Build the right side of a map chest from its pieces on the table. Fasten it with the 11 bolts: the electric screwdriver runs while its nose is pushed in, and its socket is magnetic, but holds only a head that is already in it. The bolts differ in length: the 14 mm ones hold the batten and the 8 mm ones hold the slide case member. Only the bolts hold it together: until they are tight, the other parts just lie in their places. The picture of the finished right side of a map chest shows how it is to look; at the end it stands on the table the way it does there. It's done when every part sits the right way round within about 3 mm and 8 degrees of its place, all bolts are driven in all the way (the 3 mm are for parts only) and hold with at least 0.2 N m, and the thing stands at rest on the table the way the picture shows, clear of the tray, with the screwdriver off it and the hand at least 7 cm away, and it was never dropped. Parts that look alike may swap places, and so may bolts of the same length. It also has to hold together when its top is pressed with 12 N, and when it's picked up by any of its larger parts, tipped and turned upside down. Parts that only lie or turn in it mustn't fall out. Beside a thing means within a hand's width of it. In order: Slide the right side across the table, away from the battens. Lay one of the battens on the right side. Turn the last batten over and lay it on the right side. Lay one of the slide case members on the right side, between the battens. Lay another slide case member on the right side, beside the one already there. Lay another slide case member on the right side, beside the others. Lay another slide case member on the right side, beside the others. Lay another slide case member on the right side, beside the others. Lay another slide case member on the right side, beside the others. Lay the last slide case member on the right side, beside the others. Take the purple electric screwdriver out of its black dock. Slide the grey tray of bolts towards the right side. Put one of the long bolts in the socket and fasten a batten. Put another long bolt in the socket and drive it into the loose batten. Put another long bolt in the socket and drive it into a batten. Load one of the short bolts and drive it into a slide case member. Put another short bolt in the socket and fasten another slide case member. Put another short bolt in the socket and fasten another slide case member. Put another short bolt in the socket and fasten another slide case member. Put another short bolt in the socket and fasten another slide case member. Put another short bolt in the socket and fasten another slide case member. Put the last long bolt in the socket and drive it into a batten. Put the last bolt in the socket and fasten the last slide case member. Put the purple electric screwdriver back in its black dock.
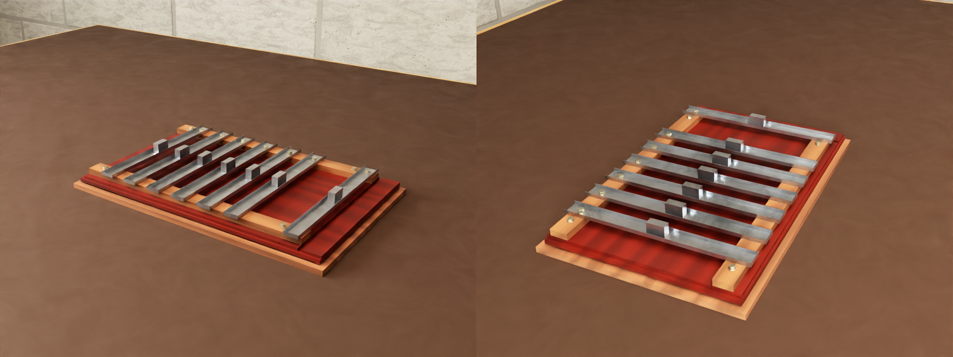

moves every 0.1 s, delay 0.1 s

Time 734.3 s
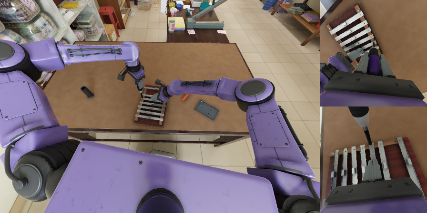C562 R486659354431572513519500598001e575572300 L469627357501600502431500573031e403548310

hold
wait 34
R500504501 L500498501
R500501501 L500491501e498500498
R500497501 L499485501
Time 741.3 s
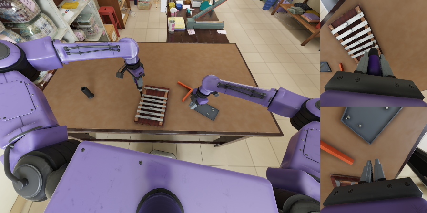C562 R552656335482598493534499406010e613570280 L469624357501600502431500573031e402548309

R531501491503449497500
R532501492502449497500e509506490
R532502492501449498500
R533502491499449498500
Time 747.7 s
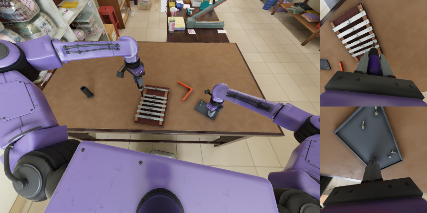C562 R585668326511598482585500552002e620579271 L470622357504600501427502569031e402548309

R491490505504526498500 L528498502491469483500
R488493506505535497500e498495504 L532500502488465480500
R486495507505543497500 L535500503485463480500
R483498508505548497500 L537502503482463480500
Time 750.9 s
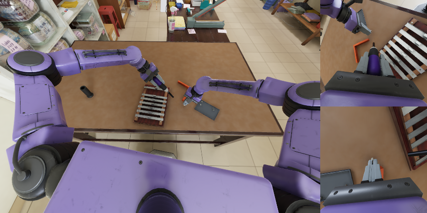C562 R542662346473596503420476554002e600562289 L502628359561578486424553463031e407559315

R482499508487549507500e486493508
R482499508487549508500
R482499507486548508500
R483500506486546508500
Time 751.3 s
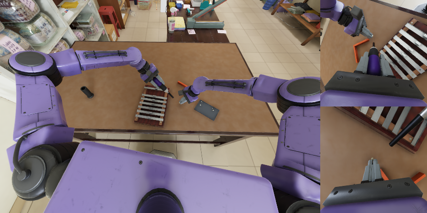C562 R536663348468595506463482591002e596562292 L502630359561578486424553463031e407560315

R485498506487541507500e486494505
R488498506489533506500
R491498504492524504500
R494499503495515503500
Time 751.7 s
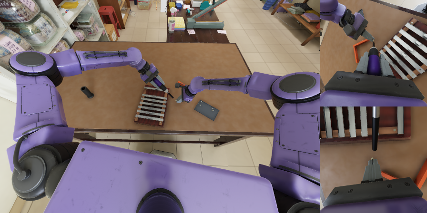C562 R531662350463593508511495599002e591559294 L502630359561578486424553463031e408560315

hold
R499500500
R500500499500501500500
hold
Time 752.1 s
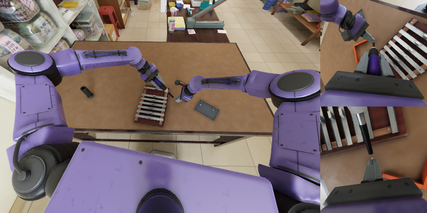C562 R530662351462592509524500597002e590558294 L502629359561578486424553463031e407559315

hold
hold
R500500500
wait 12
R499498500
R498497500
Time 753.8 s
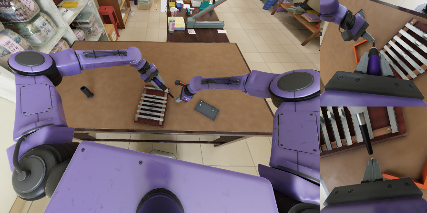C562 R530662351462592509524500597002e590558294 L502629359561578486424553463031e407559315

R496494501
R494492502
R492490502
R492491502
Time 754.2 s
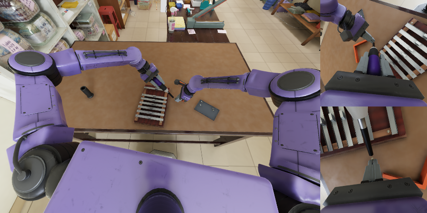C562 R529661352462592509524500597002e589557294 L502629359561578486424553463031e407559315

R494492501
R496494500
R498496501
R499498502
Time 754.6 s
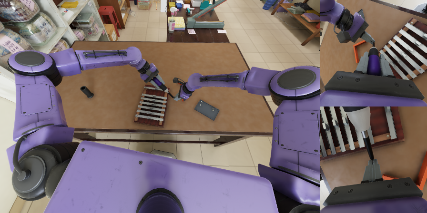C562 R527658352462592509524500597002e588555295 L502629359561578486424553463031e407559315

R499499503
R498501501
R498501499
R498500497
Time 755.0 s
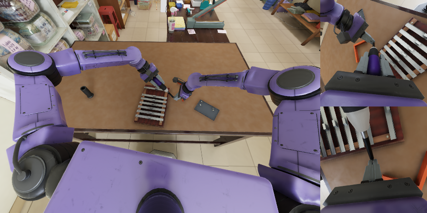C562 R526658353463592509524500597002e587556295 L502629359561578486424553463031e407559315

R499499496
R500498497
R501498498
R502497500
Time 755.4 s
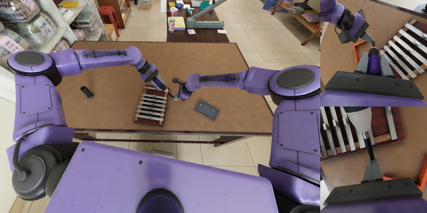C562 R526658352463592509524500597002e587555295 L502629359561578486424553463031e407559315

R502498502
R501498503
R500499503
R499500502
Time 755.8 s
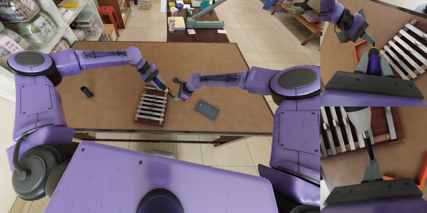C562 R527658352462592509524500597002e587555295 L502629359561578486424553463031e407559315

R498501501e501505501 L500500499500500500500
R497501499
R498500497
R499498496
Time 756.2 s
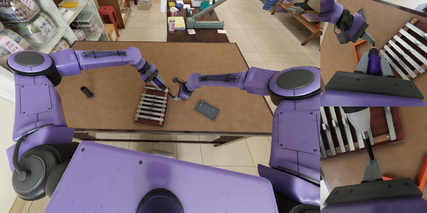C562 R526658353463592509524500597002e588556295 L502629359561578487424553463031e407559315

hold
R500498500
L501499500505506498500
R498498502 L501499500513515496500
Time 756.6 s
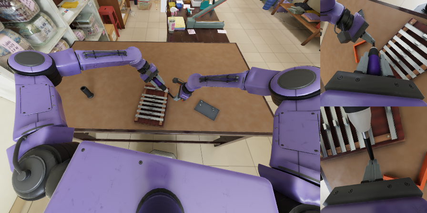C562 R526658352463592509524500597002e588556295 L502629359561578486424553463031e407559315

L501499500522528494500
L501499499530537492500
L501499499535544490500
L501499499537546489500
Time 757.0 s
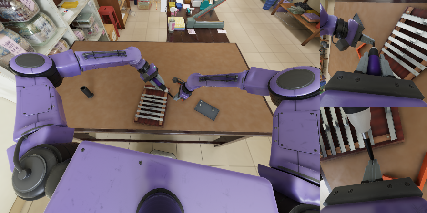C562 R526658352463592509524500597002e587556295 L502629359561578487421561493031e406561315

L501499499535544490500e495520499
L501499499532540492500
L501500499523529493500
L500500499513517496500
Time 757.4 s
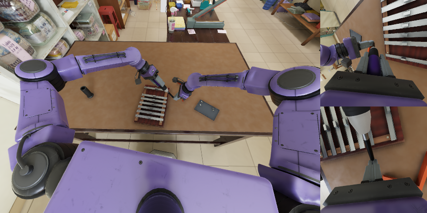C562 R526658353463592509524500597001e588556295 L502628359562577487439559553031e405566314

hold
L501499499502503499500
hold
hold
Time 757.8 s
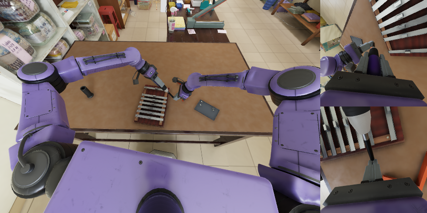C562 R526657352463592509524500597002e588556295 L502628359563577486450553568031e404568314

hold
hold
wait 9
R499500499500500500515
R499500499500500500509
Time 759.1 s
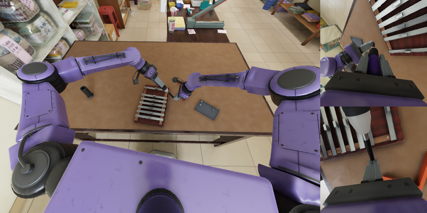C562 R526657353463592509524500597002e588556295 L502628359563577486450553569031e404568314

hold
hold
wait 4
R501501500 L498498500
R503503500 L496495500
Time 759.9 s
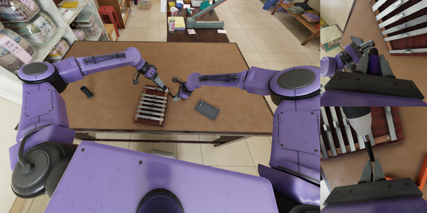C562 R526658352463592509524500597011e587556295 L502629358563576486451553569031e404568314

R505505499 L492492499500500501500
R506507498 L486487499501500504500
R503505498500499501495 L479484497502500509500
R496501498500498502500 L471483496503499514500
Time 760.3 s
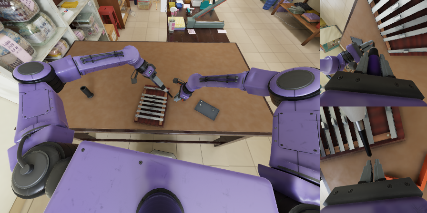C562 R527659352463592509524500597011e588557295 L500626358561578487449552569031e403567313

R484496497500496504500 L465484493504499518500e489478490
R471494494500494507500 L460485491505500522500
R458492492500492510500 L458487489506500524500
R447489491500489513500 L458489488506500526500
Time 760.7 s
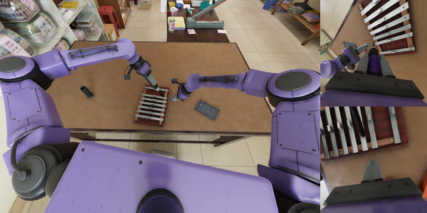C562 R522658351458590507520502598001e588558295 L488621356544589491440537571031e399560310

R439485490501488515500e492523506 L460492487506500526500
R435482489501487516500 L462495487506500525500
R437483489502487516500 L467499488505500523500e499485495
R443487490502488515500 L473502490505500519500
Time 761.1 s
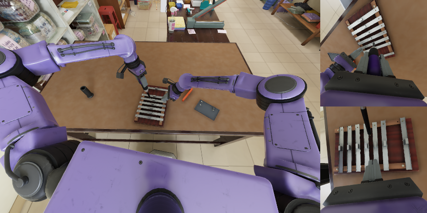C562 R502654348443582501506503600001e585565297 L476619352517598498433514573031e397552307

R452493491502490513500 L480505493503500514500
R462498493502493511500 L488507495502500509500
R474502494 L493506497
R486505496501498504500
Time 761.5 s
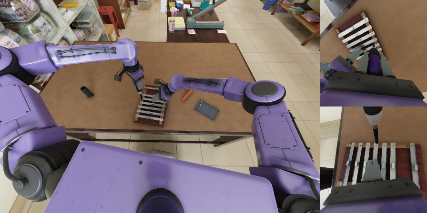C562 R487652345433574495494501600001e581573298 L470621350502600501431501573031e398550306

R494505497500499502500
R498503499
hold
hold
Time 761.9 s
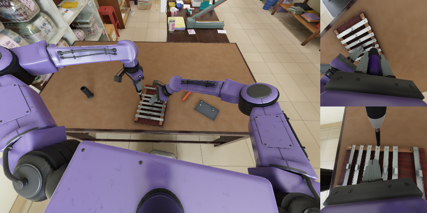C562 R485653345431572495493501600001e579576299 L469622350501600501431500573031e398550306

hold
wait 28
R500501500e502505499 L500500499
R500503500 L499502498
R501506500 L498506497
